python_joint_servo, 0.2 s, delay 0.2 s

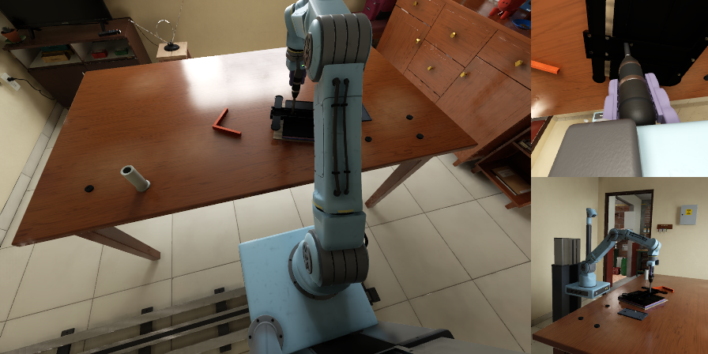R joints 9 40 -2 68 -23 85 -35, 664 -100 188, 0 0 -100, 0 -100 0, 32. Torso joints 410. Base. Camera 8 168 623, 52 -13 -84, -24 -97 0
arm.servo_j([0.149, 0.704, -0.027, 1.188, -0.410, 1.478, -0.603])
arm.gripper.move(0.032)
torso.move(0.410)
base.move(0.000, 0.000, 0.000)

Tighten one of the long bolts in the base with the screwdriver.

arm.servo_j([0.143, 0.692, -0.032, 1.130, -0.442, 1.566, -0.634])
arm.gripper.move(0.000)
